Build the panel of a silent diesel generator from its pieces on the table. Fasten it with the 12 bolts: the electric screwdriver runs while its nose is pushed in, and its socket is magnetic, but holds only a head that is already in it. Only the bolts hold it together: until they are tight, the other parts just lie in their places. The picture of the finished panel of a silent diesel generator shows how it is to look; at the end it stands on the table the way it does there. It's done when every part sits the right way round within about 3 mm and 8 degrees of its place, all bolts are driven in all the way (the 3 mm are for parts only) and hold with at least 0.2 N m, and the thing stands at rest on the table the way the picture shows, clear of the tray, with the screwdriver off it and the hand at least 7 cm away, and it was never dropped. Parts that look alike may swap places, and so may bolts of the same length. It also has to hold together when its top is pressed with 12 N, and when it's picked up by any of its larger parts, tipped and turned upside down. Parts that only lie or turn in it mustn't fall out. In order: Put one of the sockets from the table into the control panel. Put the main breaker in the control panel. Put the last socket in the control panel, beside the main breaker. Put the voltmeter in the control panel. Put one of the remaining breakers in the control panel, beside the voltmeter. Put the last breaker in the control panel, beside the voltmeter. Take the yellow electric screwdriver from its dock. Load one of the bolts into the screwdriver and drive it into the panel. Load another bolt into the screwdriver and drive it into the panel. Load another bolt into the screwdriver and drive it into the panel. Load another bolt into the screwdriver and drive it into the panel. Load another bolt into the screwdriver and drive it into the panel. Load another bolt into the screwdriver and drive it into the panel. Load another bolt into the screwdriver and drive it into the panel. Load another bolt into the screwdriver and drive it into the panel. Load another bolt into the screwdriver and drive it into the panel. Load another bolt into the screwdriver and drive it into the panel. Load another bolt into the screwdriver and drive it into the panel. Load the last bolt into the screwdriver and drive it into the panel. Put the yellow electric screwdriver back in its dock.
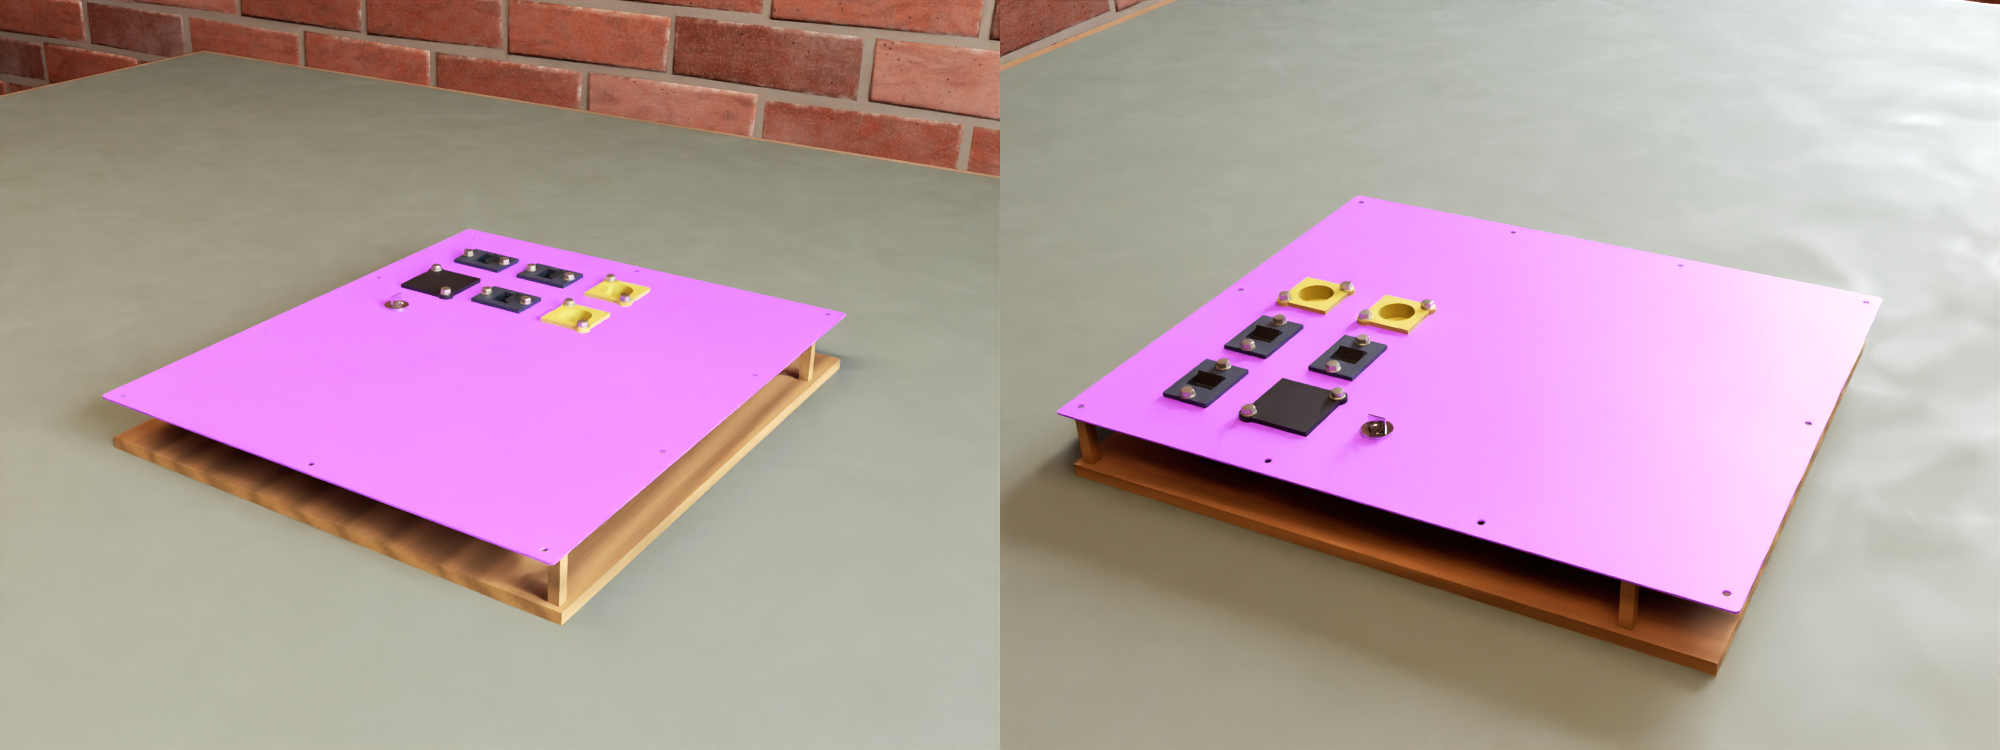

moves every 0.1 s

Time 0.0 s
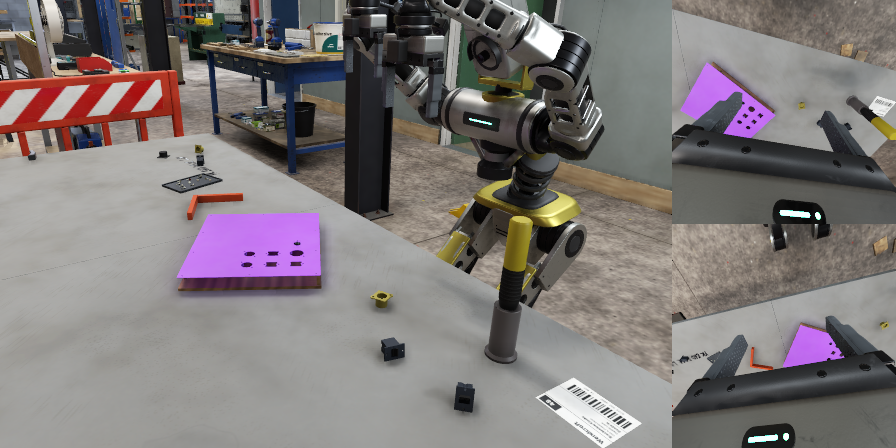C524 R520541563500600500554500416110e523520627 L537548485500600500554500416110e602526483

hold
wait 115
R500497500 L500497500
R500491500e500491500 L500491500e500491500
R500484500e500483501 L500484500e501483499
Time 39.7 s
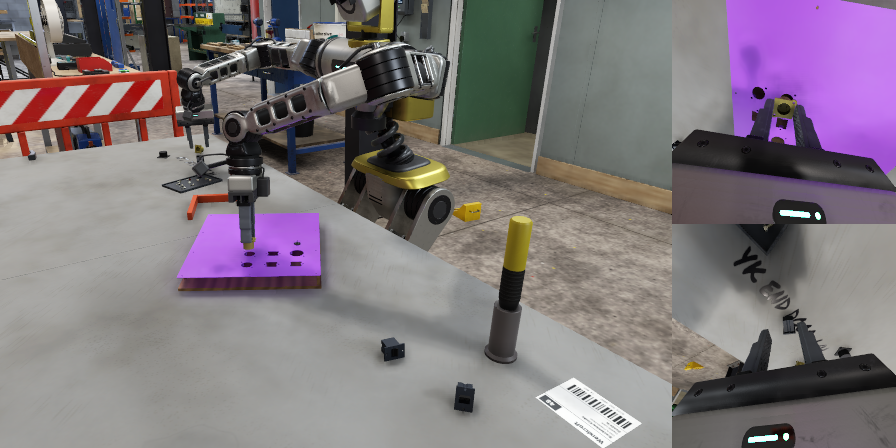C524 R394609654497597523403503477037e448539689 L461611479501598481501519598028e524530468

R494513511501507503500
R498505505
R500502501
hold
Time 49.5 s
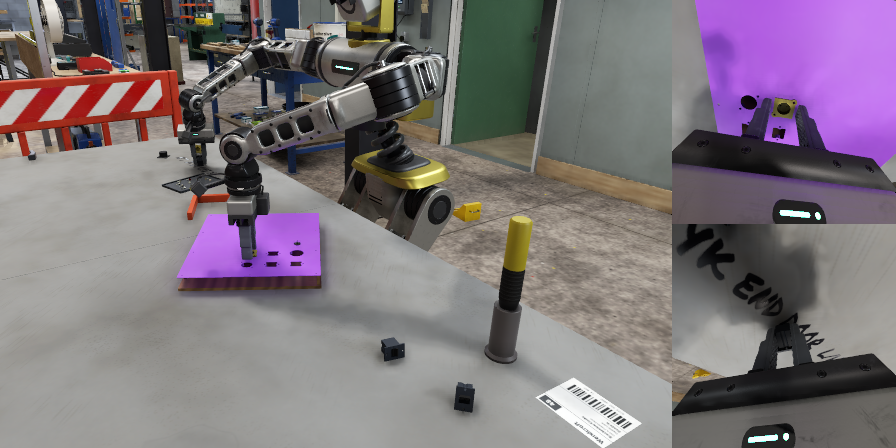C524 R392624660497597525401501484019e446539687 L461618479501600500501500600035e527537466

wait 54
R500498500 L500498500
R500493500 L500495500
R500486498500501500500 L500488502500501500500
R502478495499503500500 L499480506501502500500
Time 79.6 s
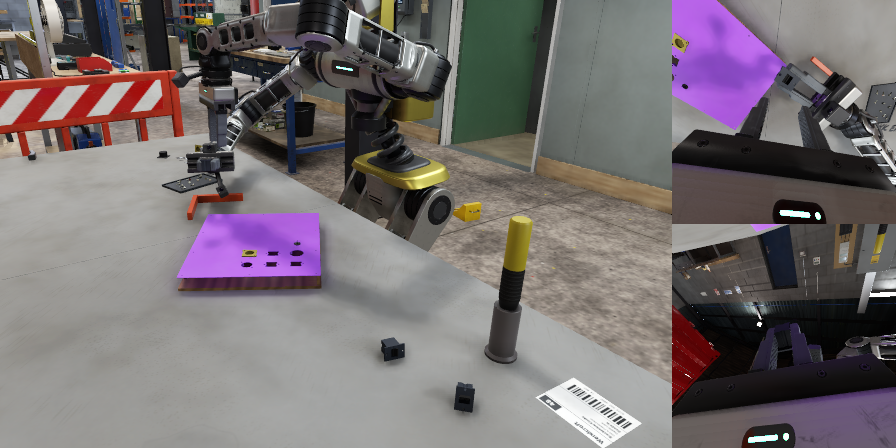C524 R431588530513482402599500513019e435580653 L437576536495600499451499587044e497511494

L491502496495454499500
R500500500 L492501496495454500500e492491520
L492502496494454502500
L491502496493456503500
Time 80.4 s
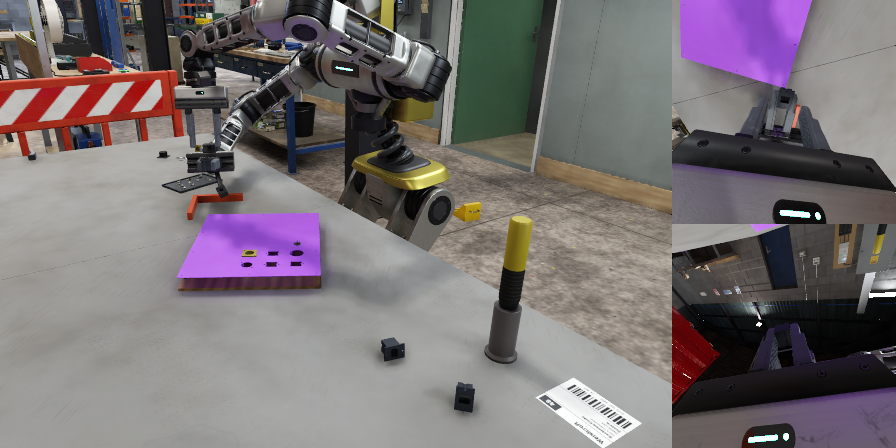C524 R431588530513482402599500513019e435580653 L431577533503598481401500487044e491507509

L499500500499494501500
hold
hold
hold
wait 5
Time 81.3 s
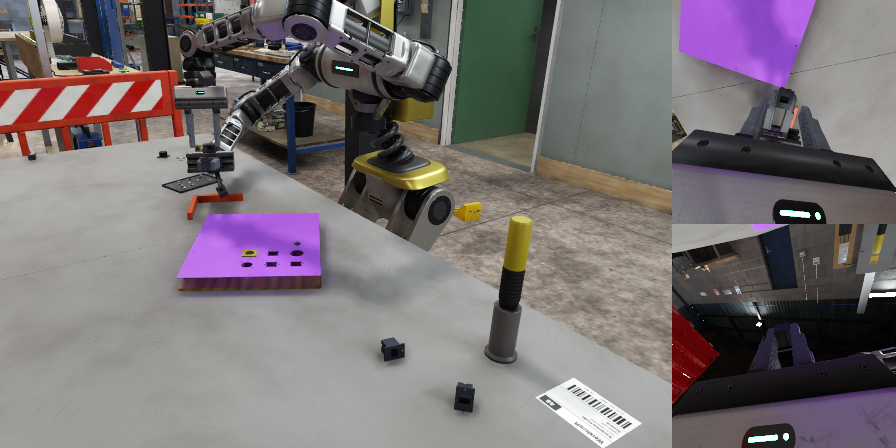C524 R431588530513482402599500513019e435580653 L430577533503598481401500484044e491507510

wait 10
L500501500500500500494
L500503500
L500506499500501500500
L500509498500502501500
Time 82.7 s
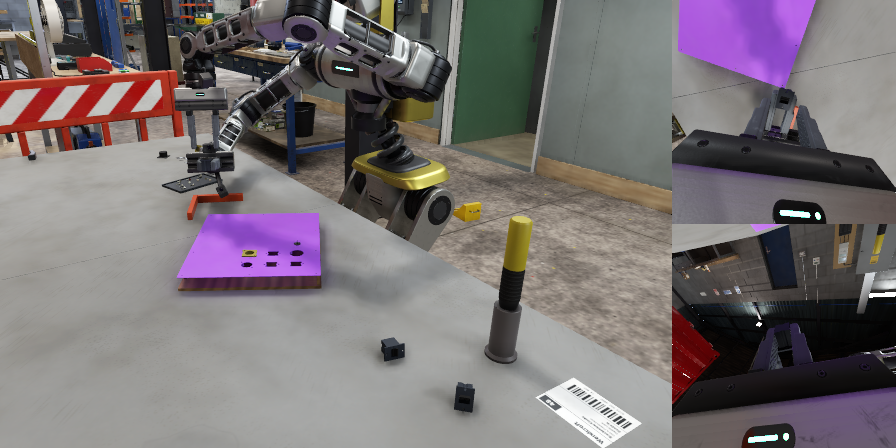C524 R431588530513482402599500513019e435580653 L430578533503598481401500484038e490508510

L501511497
L500513497500501501500
L499512498
L500509499
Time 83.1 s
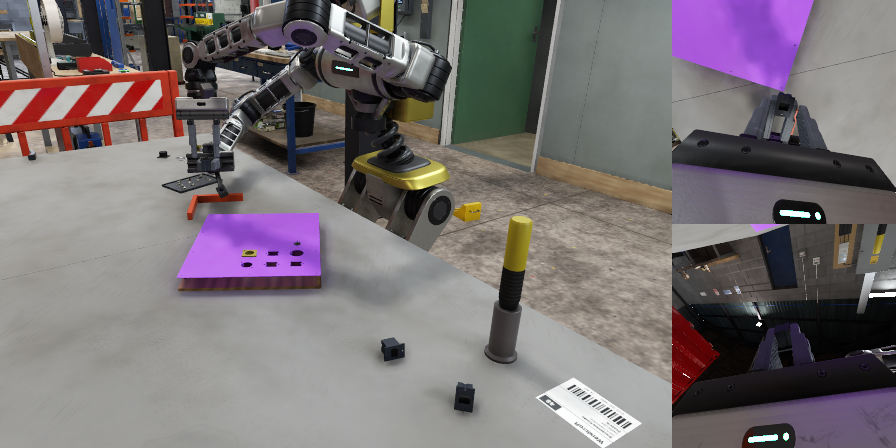C524 R431588530513482402599500513019e435580653 L430584532501598481401498487038e490509508

L500505499
L500502499
hold
L500500500500500500483
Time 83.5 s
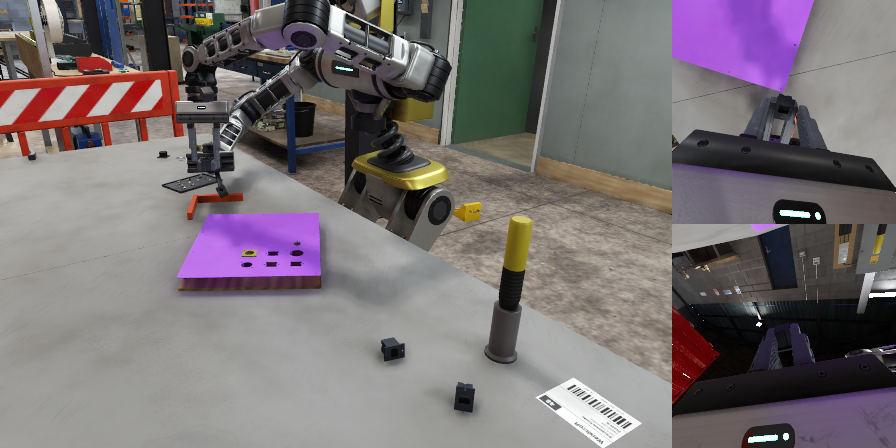C524 R431588530513482402599500513019e435580653 L430585532501598481401498487038e490510508

hold
hold
hold
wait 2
L500500500499500500490
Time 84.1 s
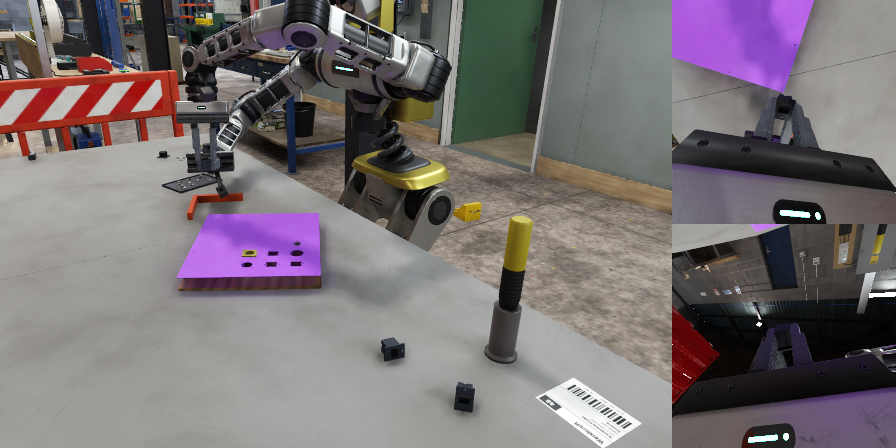C524 R431588530513482402599500513019e435580653 L430585532501598481401498487023e490510508

L500500500499500500490
L500500500500500500490
hold
hold
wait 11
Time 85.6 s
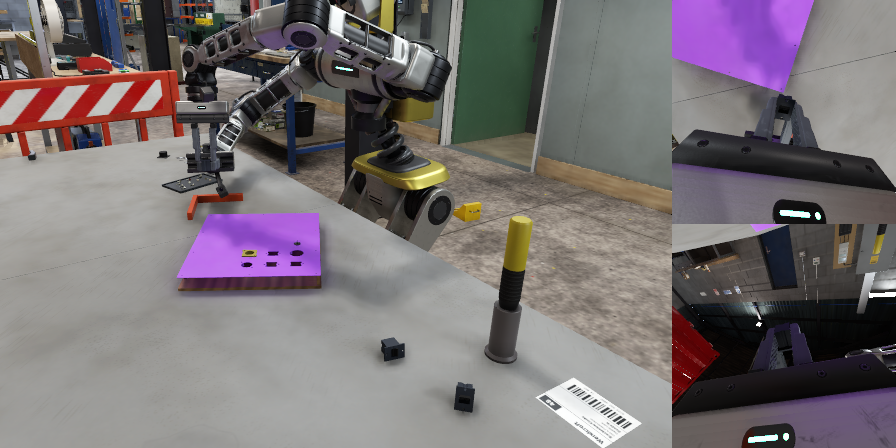C524 R431588530513482402599500513019e435580653 L430585532501598481401498487022e490510508

R500500500500500500516
hold
hold
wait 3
R500500501 L500499500
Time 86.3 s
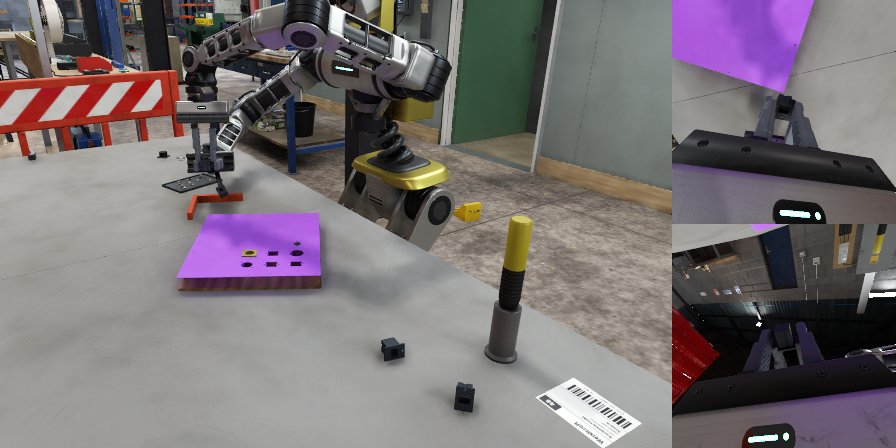C524 R431588530513482402599500513035e435580653 L430585532501598481401498487022e490510508

R500501504 L500497501
R499502509 L501494500500501500500
R497503518501500500500 L505492496500505500500
R494505527503500500500 L509493489500510499500
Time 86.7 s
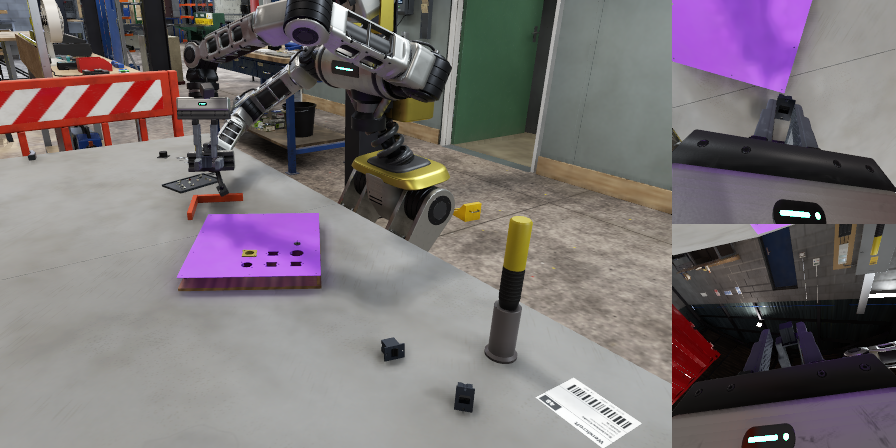C524 R430589536513483402599500513035e436579656 L432583530500598480400498492022e491509507

R491507536506500499500 L516499479501517498500
R489508542509501498504 L521506469501523497500
R487508546511501498500 L526511462501527497500
R486508548513501498500 L528514459500530496500
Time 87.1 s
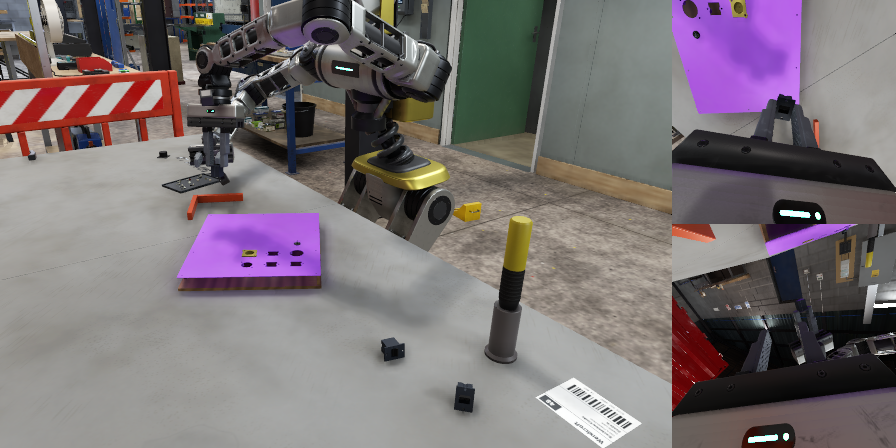C524 R425592554512497401599495512039e437567670 L441585517497598482404502526022e500507494

R484508550514502498500 L529516457500531496500
R483508551514502498500 L529516456499531497500e535505465
R484508551514502498500 L529516456499531497500
R485508551514503498500 L529516457499532497500
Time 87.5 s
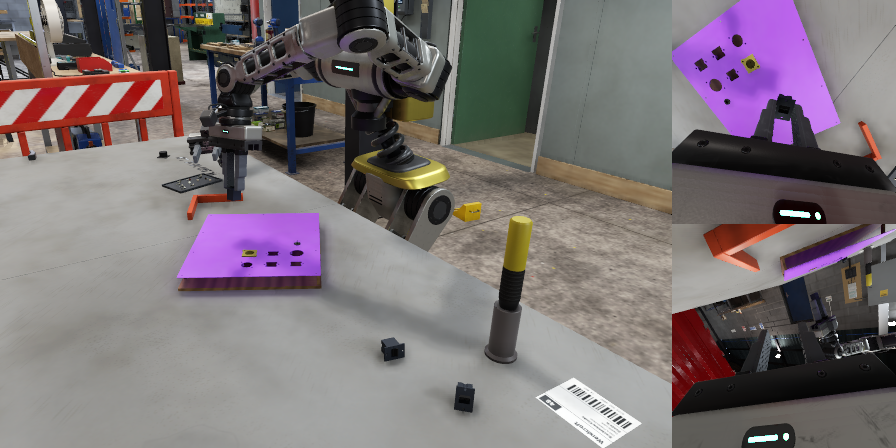C524 R418596576508517402599490507039e442551683 L453592498494598483426507566022e514510479

R487508552514503497500 L530518458499532497500
R487509552514503497500 L529518459498531497500e542518474
R485509553514503498500 L528518459498531497500
R484509553513503498500 L527518460498531497500e543525480
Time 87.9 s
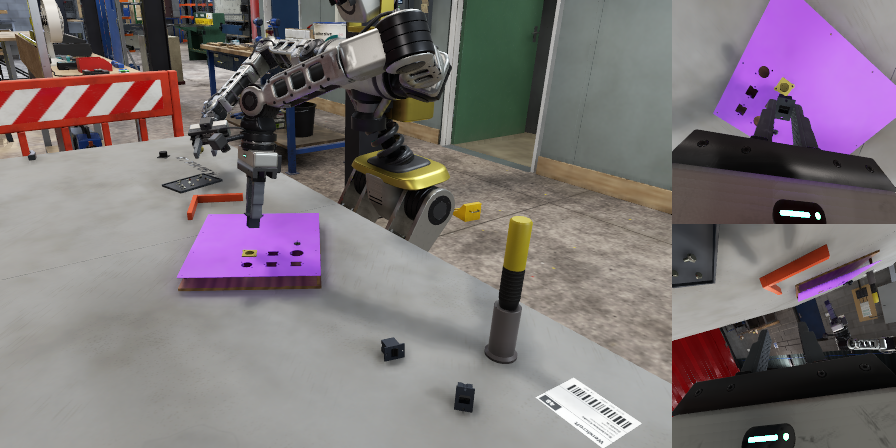C524 R413599598505537407599486499039e451539691 L465600480490598485463511592022e531517468

R484509552513503498500 L525518463498528498500
R485509551514504498500 L521518468498523499500
R485507550514504498500 L514517478498516499500
R485507550514504498500 L508515487498510499500e511515496
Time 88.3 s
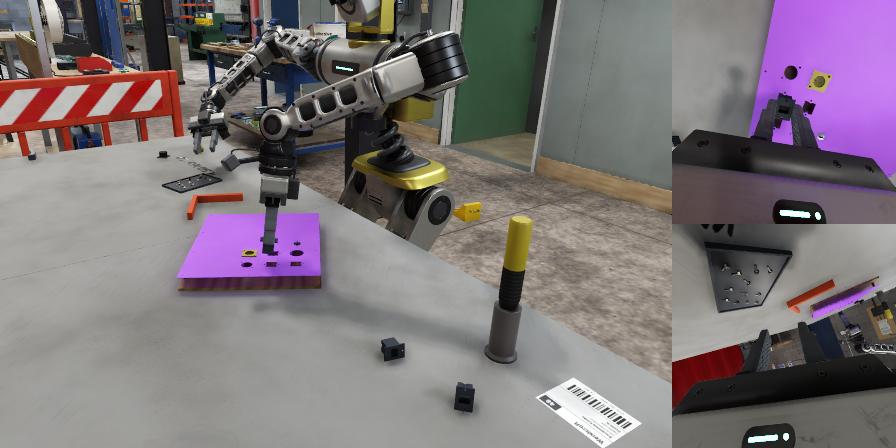C524 R407602618501553415598484492039e457531694 L472607469487598486491513599022e545525463

R484507550514504499500 L503511495
R484507551514504499500 L501506499500501500500
R485507552514505499500e506494502 Le501505499
R485507553514505498500 L500501500
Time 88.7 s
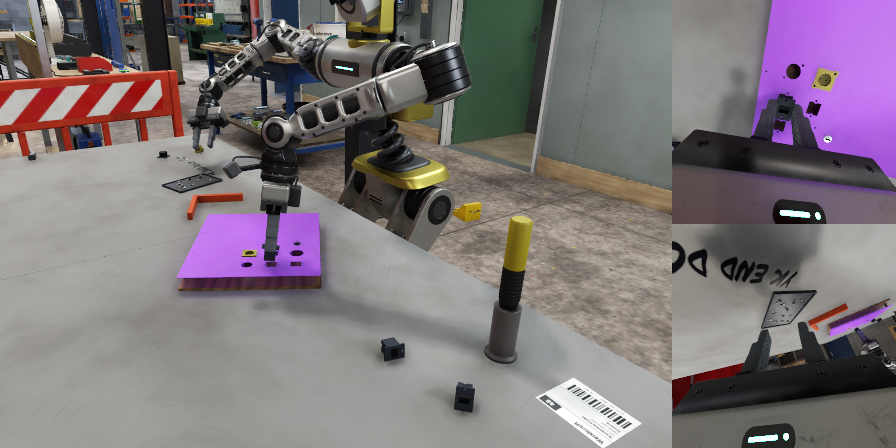C524 R400606642497571429597485480039e460526695 L473610468487598486495514599022e546529462

R485506553513505499500
R485507553513505499500
R485507554514505499500
R486507555514505499500
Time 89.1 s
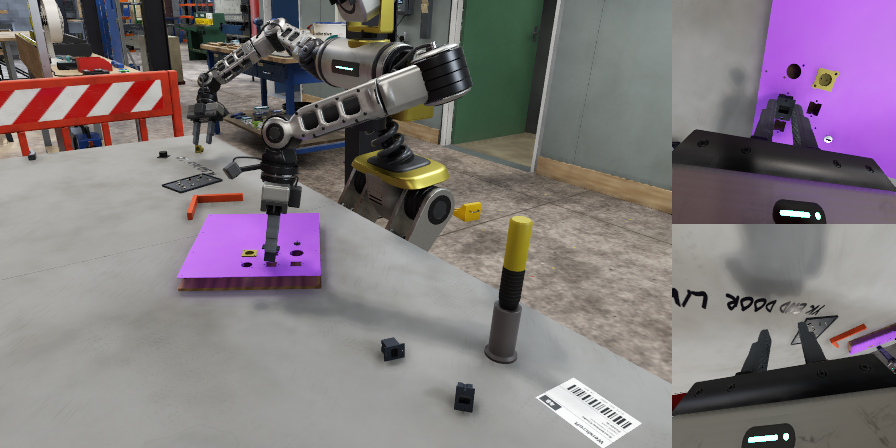C524 R394608666494583445595487471039e459525694 L473610468487598486495514599022e546530462

R486507553514506500500
R486507552514506500500
R486507553514506500500
R486506553513505500500
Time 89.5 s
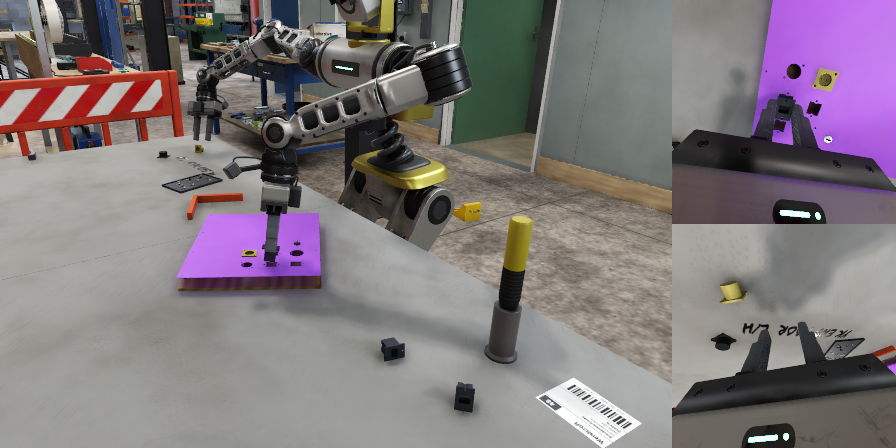C524 R388611688490592463592494461039e457527693 L473610468487598486495514599022e546529462

R488506549512505501500
R490505539510504501500
R493504527507503500500
R495502516504502500500
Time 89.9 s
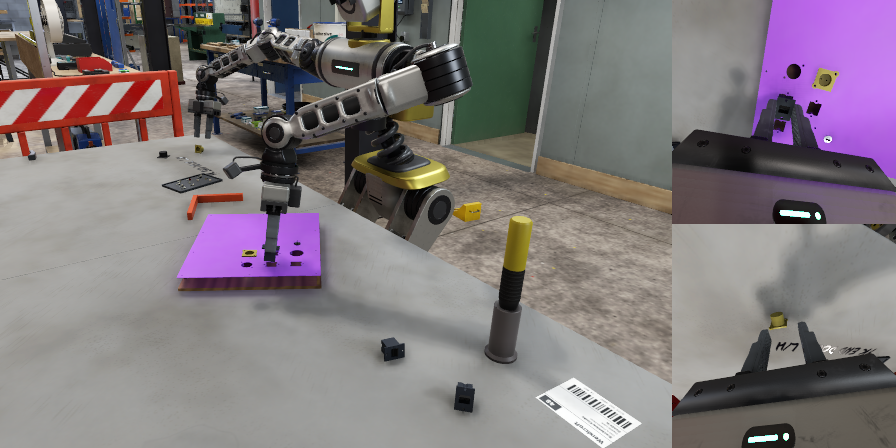C524 R385613702489596474590499456039e453532692 L473610468487598486495514599022e546529462

R498501507
hold
hold
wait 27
R500500500500500500494
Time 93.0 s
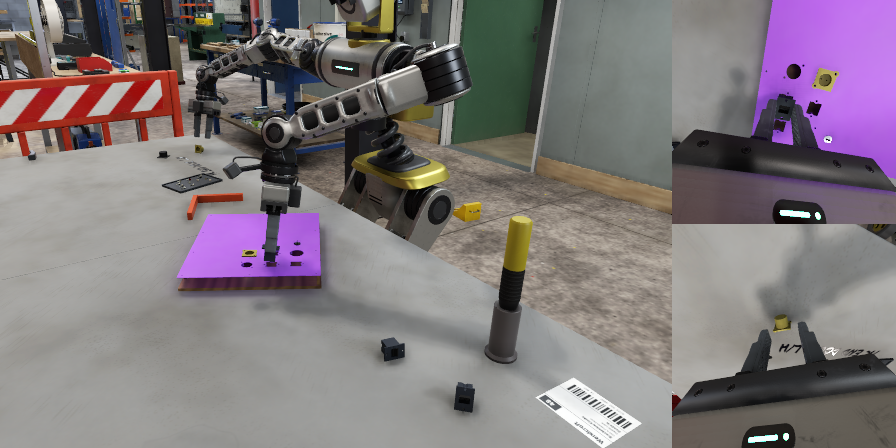C524 R384613704488596476589500455039e453533692 L473610468487598486495514599022e546529462

R499502500 L500502500
R498504500500501500500 L500504500499500501500
R498508500500502500500 L500505500
R499512500500503500500 L501505500499500501500
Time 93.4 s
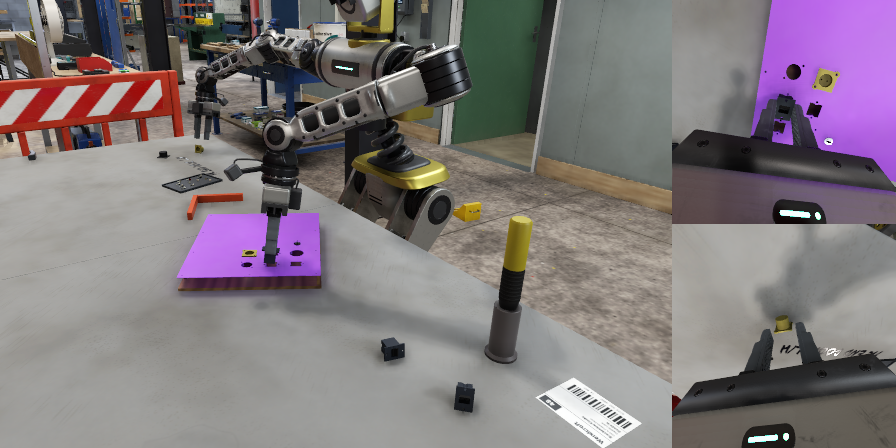C524 R384615704488596476589500454033e452534691 L473611468486598485495515599022e546530462

R498515499500503500500 L501504501
R498516499 L500503501
R498515499501501500500 L500502501
R498512498 L501501501
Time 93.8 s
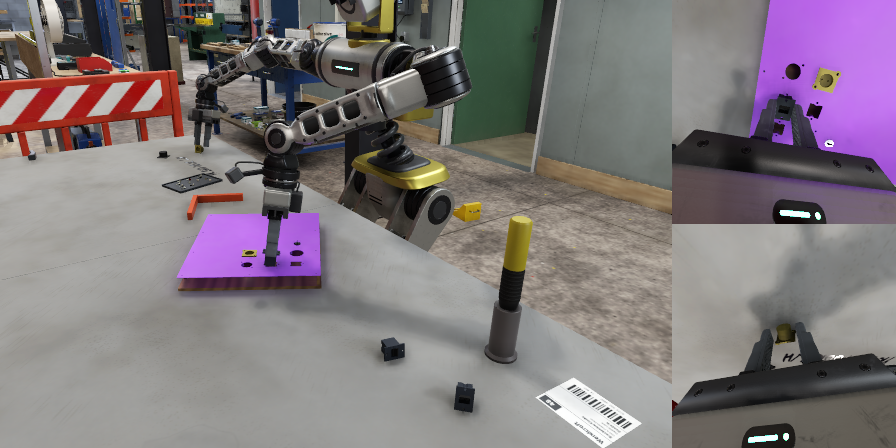C524 R383621704487596477587500451033e450538691 L473613468486598484494515599022e546531462

R498508498500501500500 L502500502
R499505499 L502500501
L502500501
R500501500500500500485 L501500502
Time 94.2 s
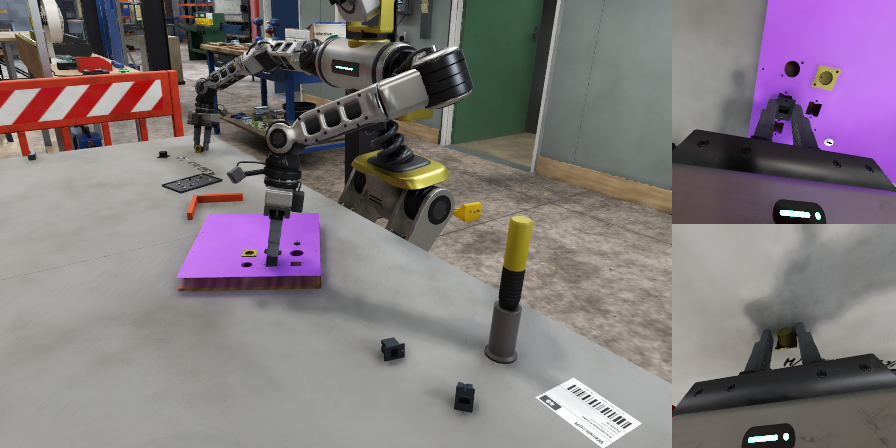C524 R383624703487596477587500450033e450540690 L474613469486598484494515599022e547531462

L501500501502500498500
L501501501504500496500
R500500500 L500501501506500494500
R500500500500500500490 L500502500506500494500
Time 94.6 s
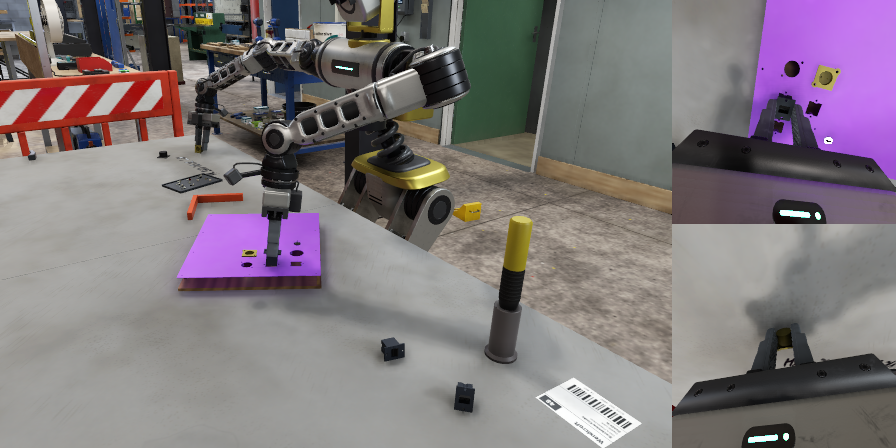C524 R382624703487596477587500451021e450540690 L474613469490599488495511599022e545531462

R500500500500500500490 L500502500506500495500
R500500500500500500490 L500502500506500495500
L500502500505500494500
L500503500505500495500
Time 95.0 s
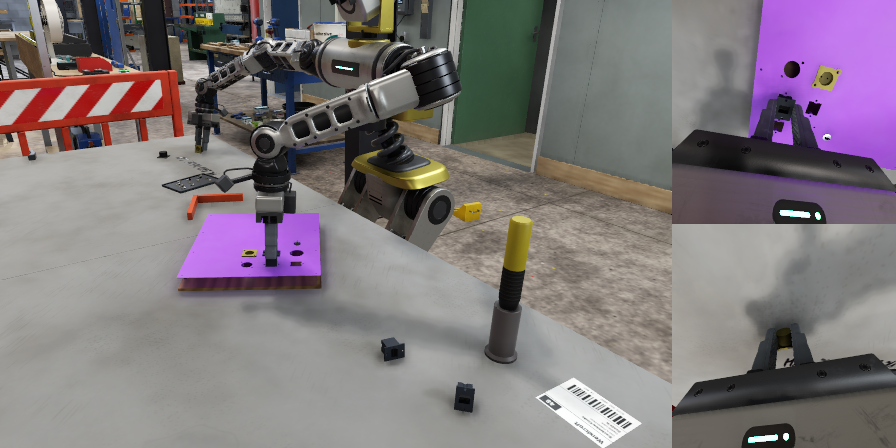C524 R382624703487596477587500450020e450540690 L473613468497600496496504600022e541531462

L500503500504500497500
hold
hold
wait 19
L500501500
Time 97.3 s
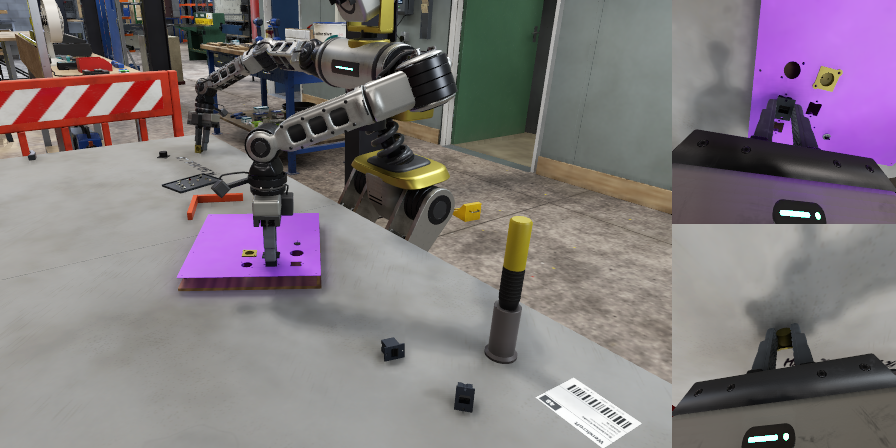C524 R382624703487596477587500451020e449540690 L473614468499600499496501600022e540532463

L500503500
L500505500
L500507500
L500507500501500500500
